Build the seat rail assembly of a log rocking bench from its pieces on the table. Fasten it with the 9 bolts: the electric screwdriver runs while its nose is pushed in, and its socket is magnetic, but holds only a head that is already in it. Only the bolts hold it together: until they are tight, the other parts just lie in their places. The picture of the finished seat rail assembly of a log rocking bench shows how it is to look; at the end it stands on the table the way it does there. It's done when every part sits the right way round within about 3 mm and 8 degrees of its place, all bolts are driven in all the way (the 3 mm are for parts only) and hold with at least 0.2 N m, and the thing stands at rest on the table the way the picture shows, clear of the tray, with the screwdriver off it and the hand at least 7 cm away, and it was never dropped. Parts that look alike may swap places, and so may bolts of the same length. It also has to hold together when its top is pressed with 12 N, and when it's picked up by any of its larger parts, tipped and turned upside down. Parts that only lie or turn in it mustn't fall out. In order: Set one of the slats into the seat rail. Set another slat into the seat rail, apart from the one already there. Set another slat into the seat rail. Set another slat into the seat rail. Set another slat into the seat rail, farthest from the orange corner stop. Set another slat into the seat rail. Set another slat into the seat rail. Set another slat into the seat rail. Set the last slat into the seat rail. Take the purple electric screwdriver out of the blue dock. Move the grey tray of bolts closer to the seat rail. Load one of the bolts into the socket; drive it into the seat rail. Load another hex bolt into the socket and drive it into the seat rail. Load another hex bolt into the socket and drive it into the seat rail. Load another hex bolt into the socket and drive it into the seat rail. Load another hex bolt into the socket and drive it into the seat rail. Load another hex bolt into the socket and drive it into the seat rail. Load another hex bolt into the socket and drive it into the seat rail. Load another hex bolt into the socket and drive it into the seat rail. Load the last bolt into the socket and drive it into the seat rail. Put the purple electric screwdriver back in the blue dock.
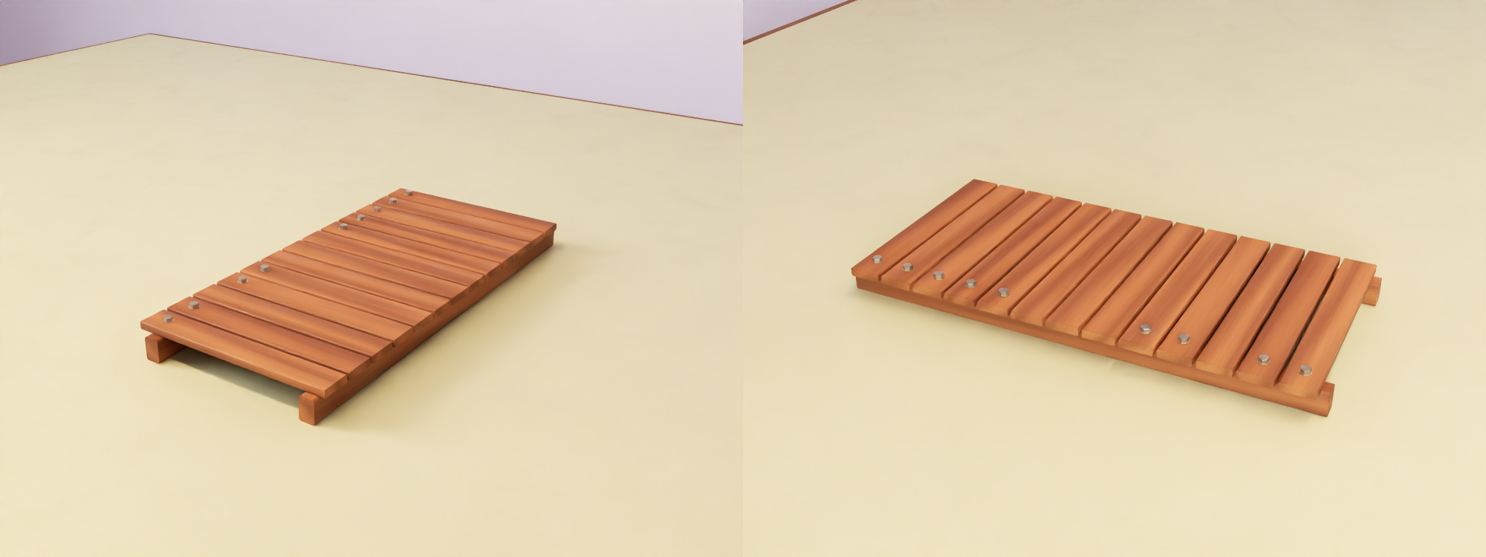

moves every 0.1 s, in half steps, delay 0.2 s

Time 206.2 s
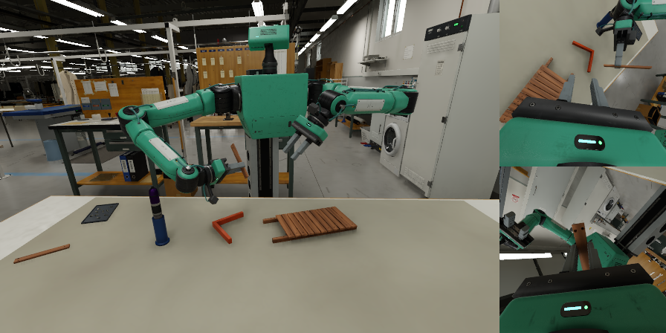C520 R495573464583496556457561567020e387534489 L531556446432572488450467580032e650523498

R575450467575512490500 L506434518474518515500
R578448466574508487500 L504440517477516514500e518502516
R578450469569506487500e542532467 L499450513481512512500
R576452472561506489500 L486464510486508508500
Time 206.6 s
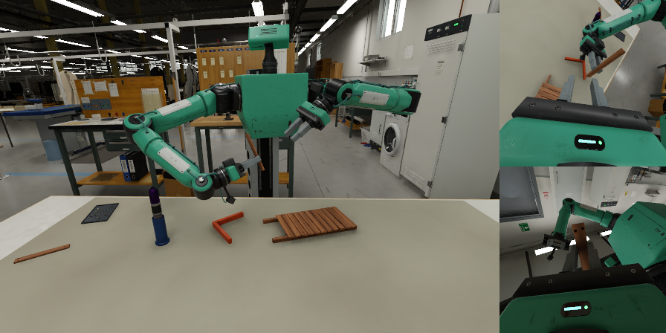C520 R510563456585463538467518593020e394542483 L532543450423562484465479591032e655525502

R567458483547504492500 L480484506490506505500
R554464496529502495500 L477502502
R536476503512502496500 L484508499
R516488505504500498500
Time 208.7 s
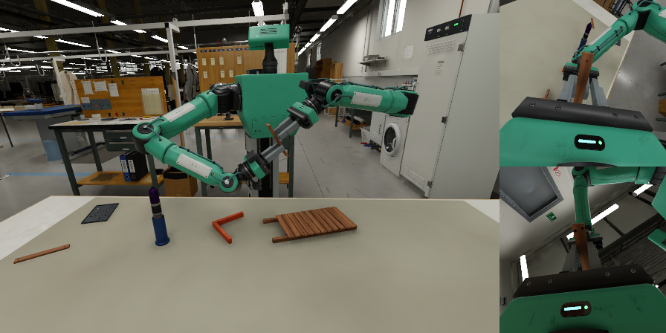C520 R526553452583447519469485594020e402548477 L521544449421558483469485594032e649526496

hold
hold
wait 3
L501498503498498499468
hold
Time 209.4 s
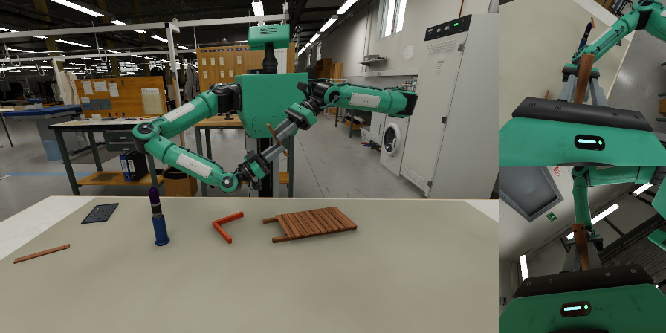C520 R526553452583447519469485594020e402548477 L520545449421558483469485594032e648526496

L501498503500500500500
hold
hold
hold
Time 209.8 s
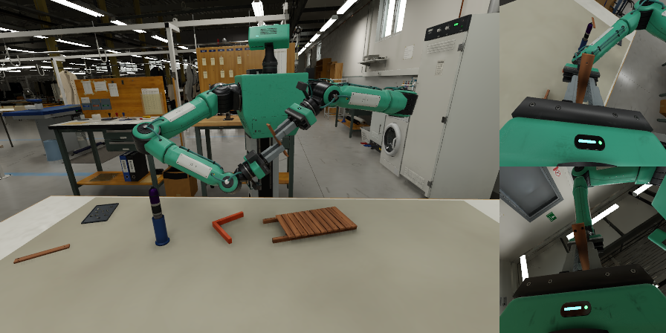C520 R526553452583447518469485594020e402548477 L520545449421558482468486594020e648526496

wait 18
R501498503500500500514
R501498503500500500512
hold
hold
hold
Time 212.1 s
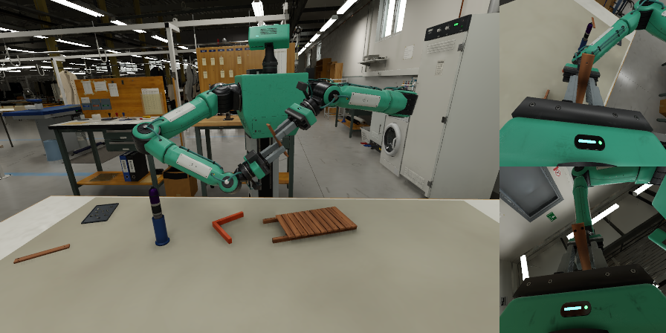C520 R526553452583447518469485594032e402548477 L520545449421558482468485594020e648526496

hold
R493504500
R476514497
R464522497493496500500
R461522499479492499500
R462520500463486498500e509486485
R465518504449478499500
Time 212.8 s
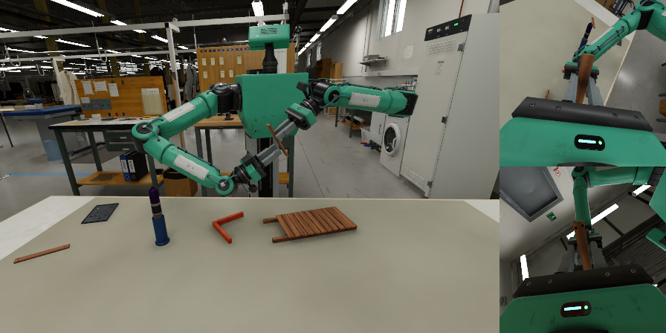C520 R521557451582447522468489594032e400547479 L520545449421558482468485594020e648526496

R464516506439474500500 L508504503503498499500
R462514507433472501500 L516512501507496497500
R465512507431470504500 L515532495514488492500
R466510505432470507500e521458470 L508558486526480485500e484492488
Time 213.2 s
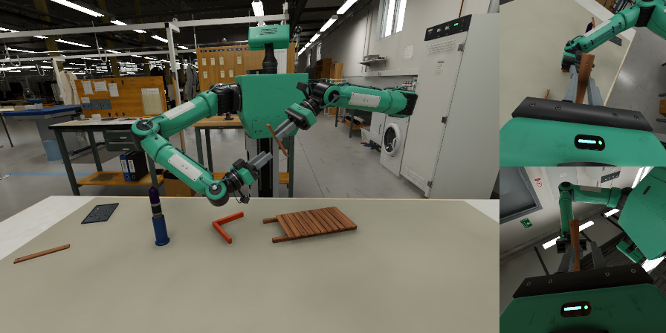C520 R512561451576461552454524585032e404543474 L521546449421559482467484593020e648526496

R464508501434470508500 L502580478536470480500
R465508499433472510500 L497588475541462476500
R466508498432474512500 L497590475544456471500
R464506497431474516500 L500590477543452468500e435480460
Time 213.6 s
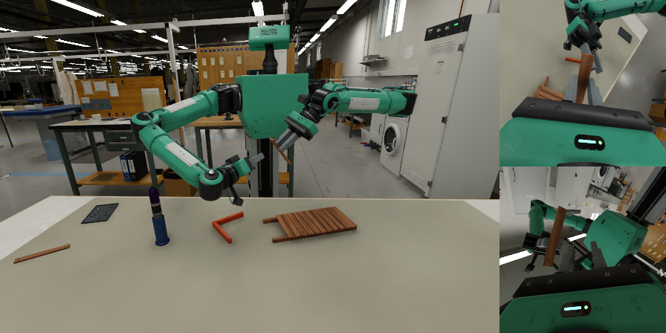C520 R505564451563497578437556554032e406533470 L522559445431571484450470581020e643525492

R464506494433476520500e497442498 L502586478539450468500
R465504492434478523500 L502580478533450466500
R465500488431478523500 L504580479529446464500
R463506487433482524500 L503588480527446465500
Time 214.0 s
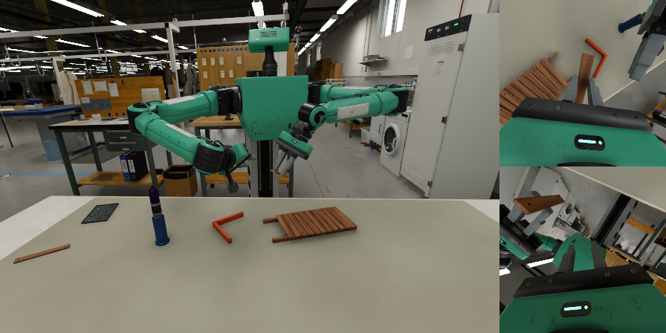C520 R497565450546543578423563510032e404521470 L522578439455588488419465547020e628519484

R462500481432484526500 L502588478522444464500
R461498480433488529500 L502592478516444463500
R462494478434492530500 L503588483510452469500
R457492478436496531500e478462524 L504582490507460474500
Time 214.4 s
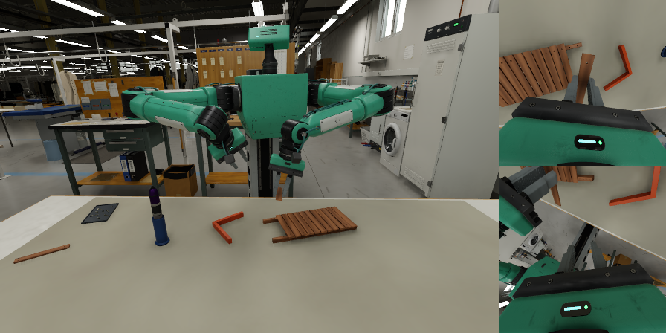C520 R489566446525582551414544472032e399512474 L522597434484598493401484505020e610522478

R459490479443498528500 L505568496502474482500
R465488481452500524500 L502554501
R475492487466502517500 L502536504
L501514503
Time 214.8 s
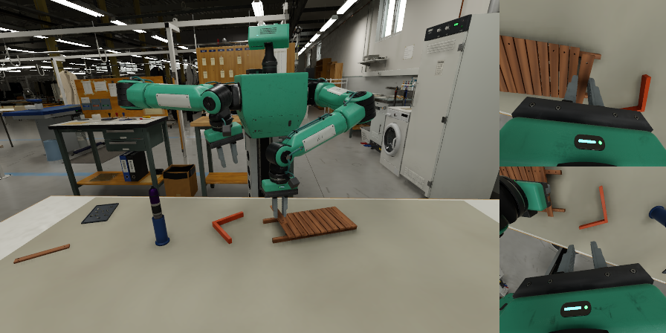C520 R479565441505599510410509458032e394506480 L523614431502600496402501480020e598529477

hold
R501498503 L501498503
hold
hold
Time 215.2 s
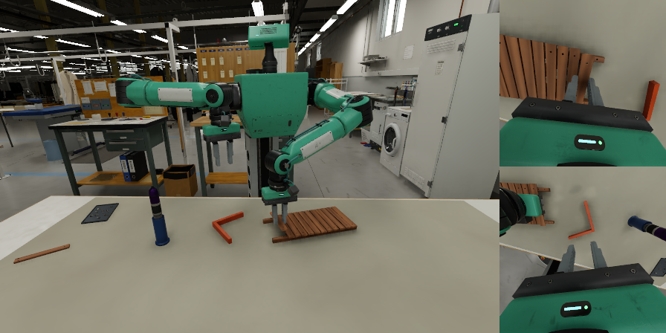C520 R477564439500600500409500458032e394506480 L522617431502600495402501480020e598531477

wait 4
L502500501500500500506
L502506501
L501512503502498501500
L501514503501498503500
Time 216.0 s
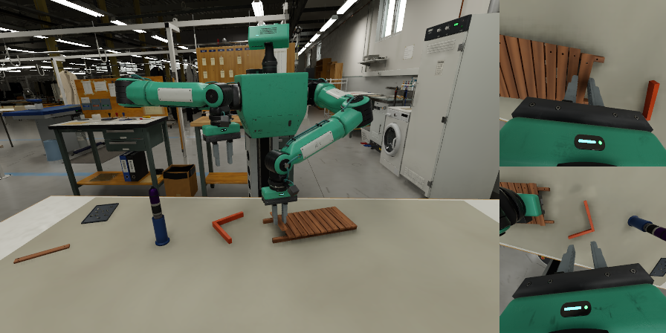C520 R477564439500600500409500458032e393506481 L523617431502600496402501480020e598531477

L502514501
L503510502
L501506503
L501504503
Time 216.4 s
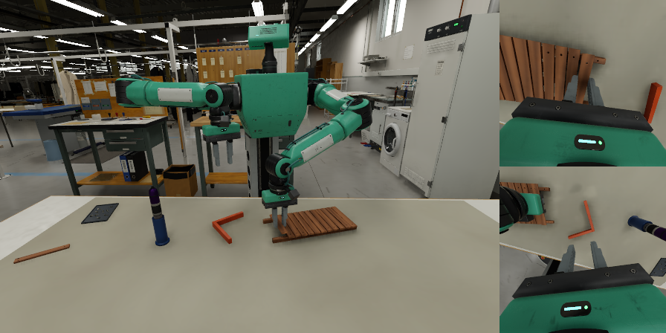C520 R477564439500600500409500458032e394506480 L523621431501600496402500479020e598533477

L501504503
L501504503
L501504503
hold
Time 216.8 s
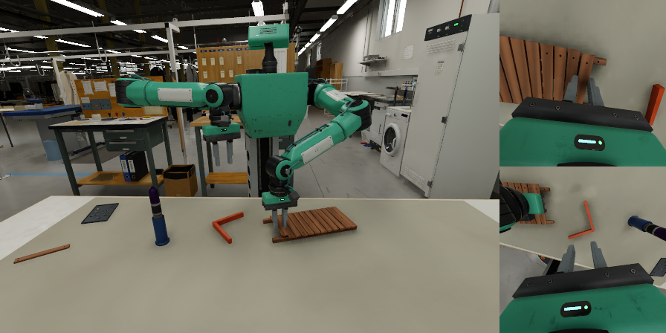C520 R477564439500600500409500458032e394506480 L522622431501600496402500479020e598534477

hold
hold
hold
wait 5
L502498504500500500515
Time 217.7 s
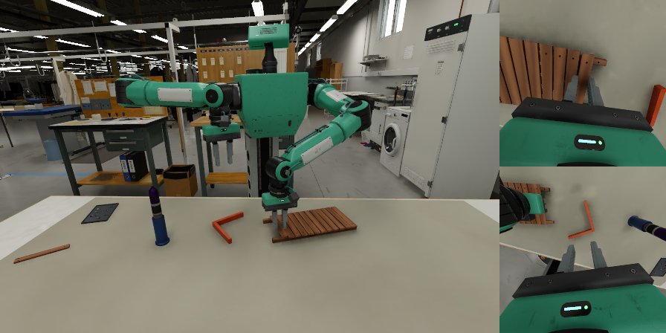C520 R477564439500600500409500458032e393506481 L522623431501600496402500479020e598534477

L502498504500500500504
hold
L502498501
hold
hold
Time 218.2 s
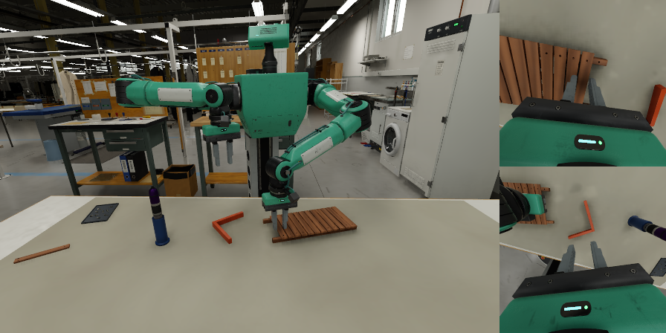C520 R477564440500600500409500458032e393506481 L523623431501600496402500479024e598534477

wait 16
L503482502e499486497
L507462504
L525448513500498500500
L547446522500494500500
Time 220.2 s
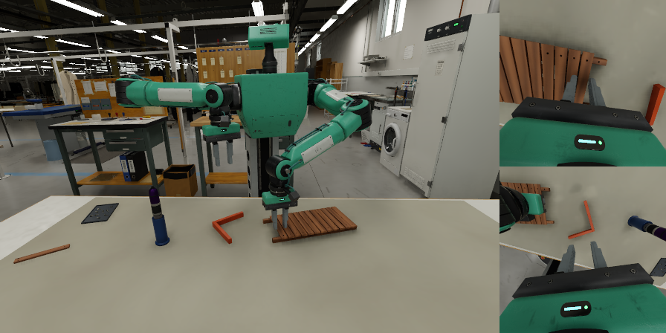C520 R477564439500600500409500458032e393506481 L523619431501600496402500479024e599531477

L569448529500492500500
L581450532502492501500e584460517
L587454535502492501500
L590456537502490501500
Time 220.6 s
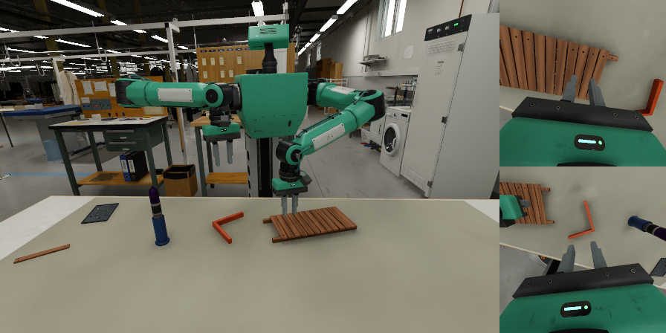C520 R477564439500600500409500458032e394506480 L536608437501600496403500475024e614523479

L589458539503490499500
L589456539503490499500e583466537
Re504504498 L587456538502490501500
L587456538502488501500e579468547
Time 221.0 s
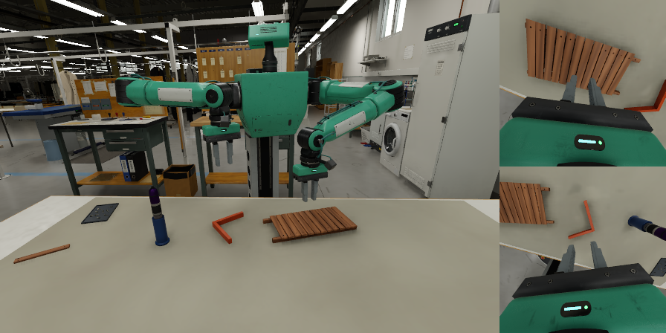C520 R477564439500600500409500458032e393505481 L554599444501600497405500468024e633516486

L589458539503488499500
L588450536503488499500
L589456539503488499500
L588456536502488501500e566474564
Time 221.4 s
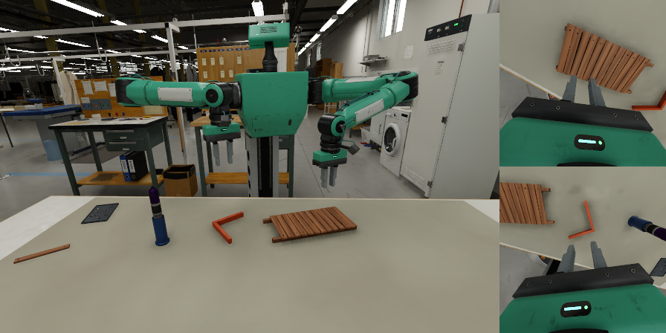C520 R477564439500600500409500458032e393505481 L573590452500600498408500460024e650510498

L588456536502488501500
L586454537503490499500
L586454537501490498500
L588456536501490498500
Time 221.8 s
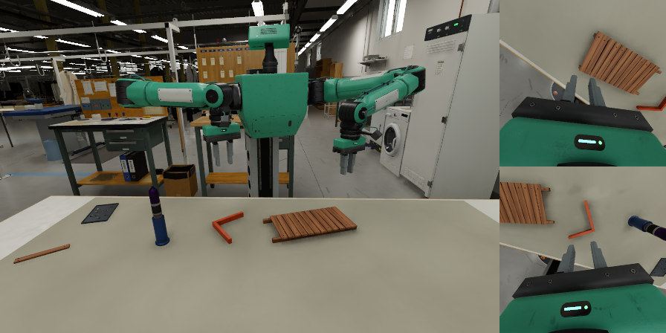C520 R477564440500600500409500458032e393506481 L591581459500600499412499453024e665505513

L587456538502490501500e549488580
L586454537502492501500
L580458533501492498500
L573464531501492498500
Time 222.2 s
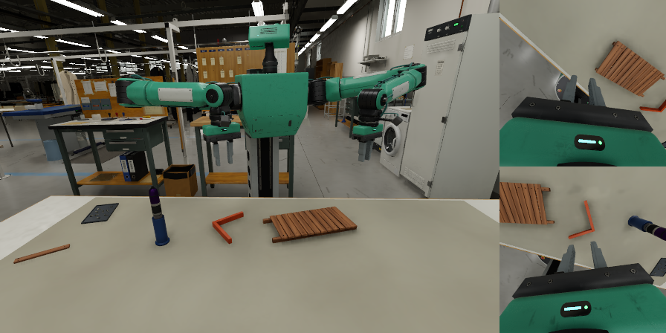C520 R477564440500600500409500458032e393506481 L609572467500600499415499447024e676502531

L558470524
L544476520502498501500
L528486512503498499500
hold
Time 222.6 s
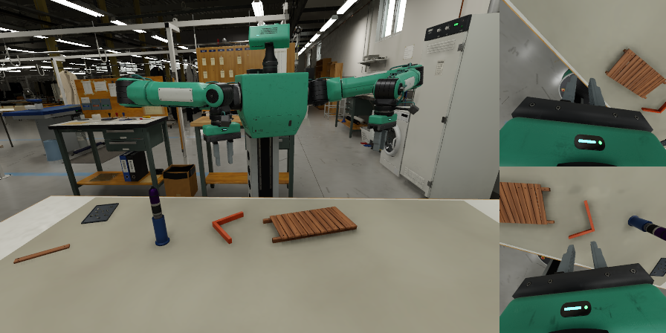C520 R477564440500600500409500458032e393506481 L622565472500600500418500443024e682503544

hold
hold
hold
hold
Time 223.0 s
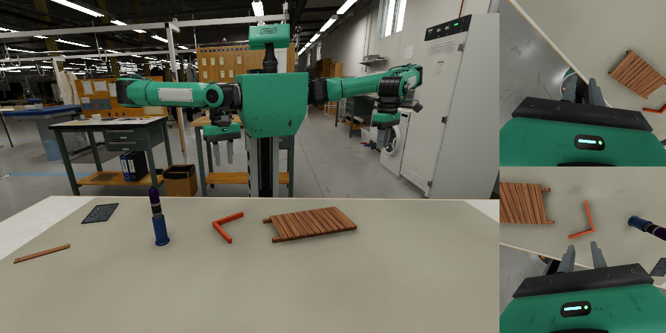C520 R477564439500600500409500458032e393506481 L624565472500600501418500443024e682503545

B499496498
B497486493
B493472485
B489459478
B486449473
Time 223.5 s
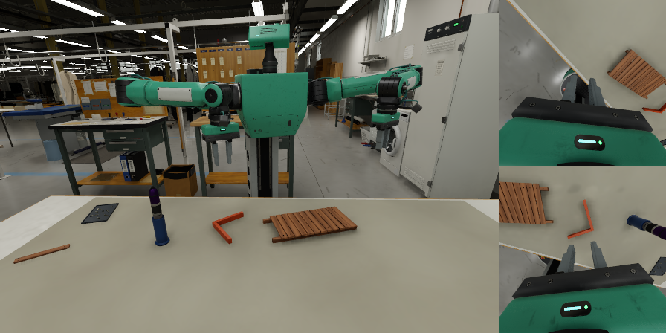C520 R473564440499600500409499460032e385506484 L620565471499600501417500444024e675503541

B485443471
B485443471
B486448472
B489457477
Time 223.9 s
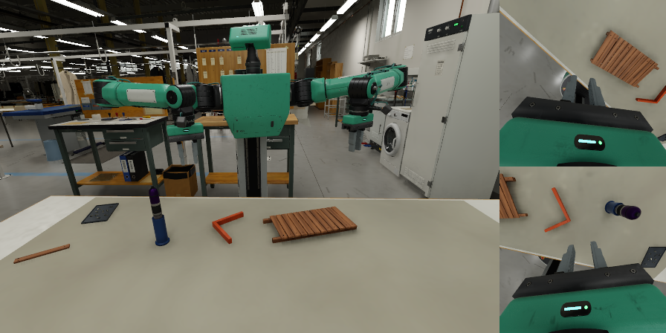C520 R438564446500600500406500467032e355506496 L587564465500600501413501451024e648503530

B492469484
B496483491
B498490494
L508500503499500502500 B499484491
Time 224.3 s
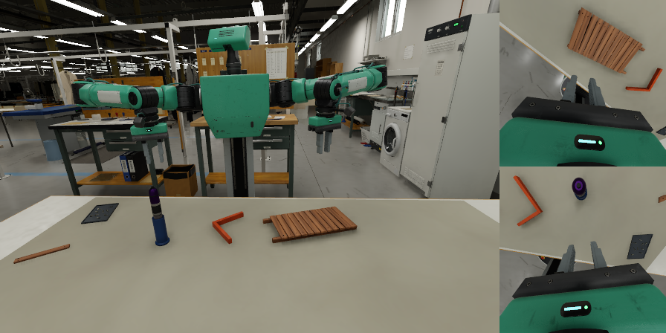C520 R413564452501600500404500473032e337506505 L562564462501600501410501456024e631503525

B497469484
B496456477
B495446473
B494441470
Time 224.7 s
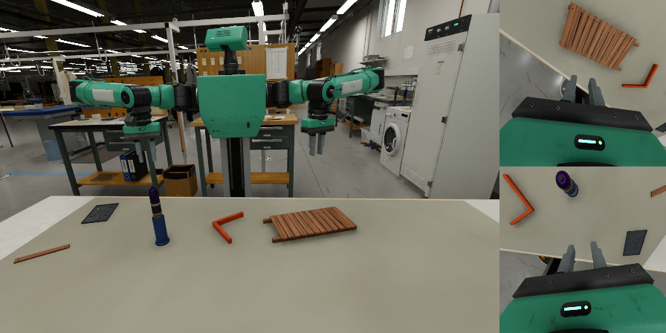C520 R402564455499600500403499476032e321506513 L552565460499600500409499459024e617503519

B494442471
B495448473
B496458478
B497471484
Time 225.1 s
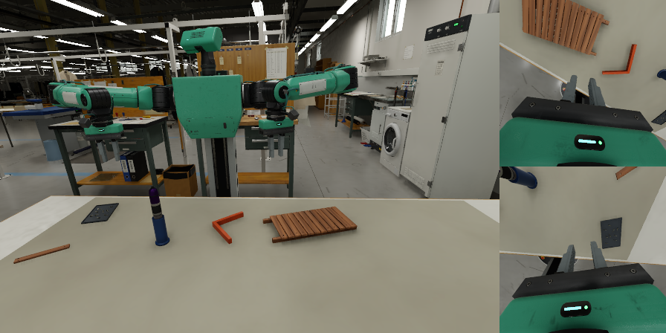C520 R368565462500600500401500484032e298506524 L518564456500600500406501466024e594503511

B499485492
hold
hold
hold
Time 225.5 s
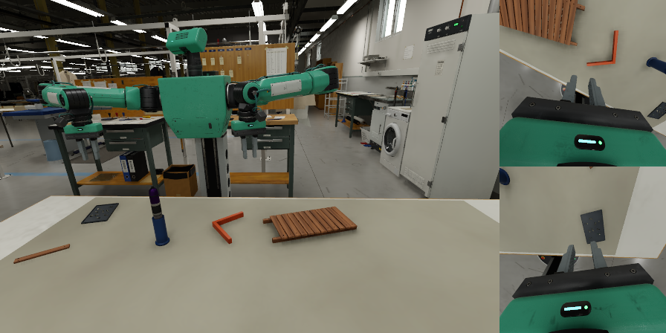C520 R349564469501600500401500488032e282506533 L498564455501600500404501471024e577503506

hold
L493496503
hold
hold
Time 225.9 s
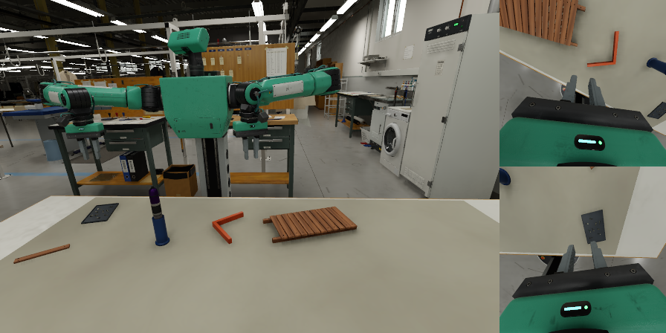C520 R350564468500600500401500488032e282506533 L499565455500600500404500471024e577503506

hold
hold
hold
hold
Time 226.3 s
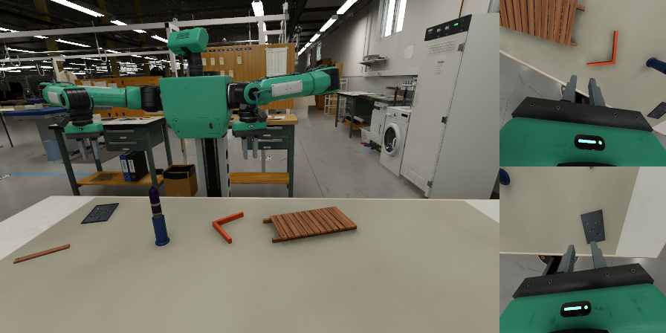C520 R350564468500600500401500488032e282506533 L499565455500600500404500471024e577503506

hold
hold
R497506493500504500500
R490518478501510498500
R483532459502520497500
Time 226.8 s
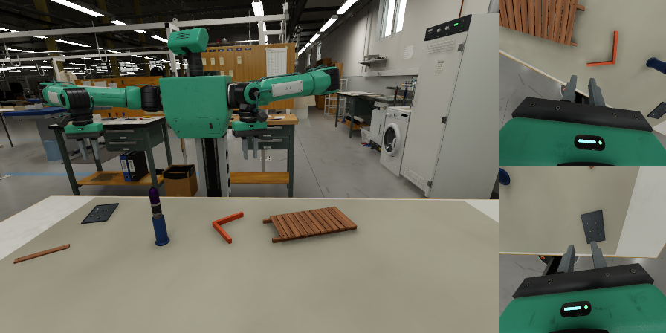C520 R350564468500600500401500488032e282506533 L499565455500600500404500471024e577503506

R477544443505530496500
R472554431505540496514
R470558423505550496500
R469558422504556498500
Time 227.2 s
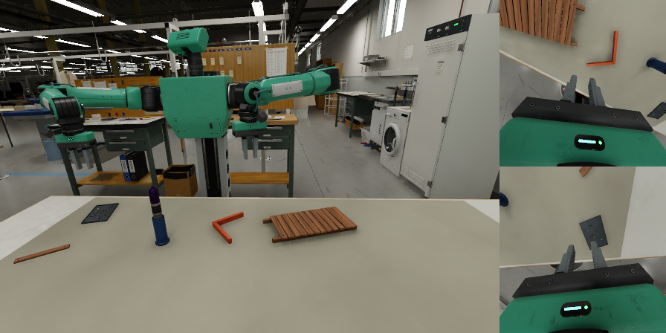C520 R346572458503600503400502506032e284508529 L499565455500600500404500471024e577503506

R467558421503560499500e531518451
R465560420501560503500
R464560418500560504500
R465562417499558506500
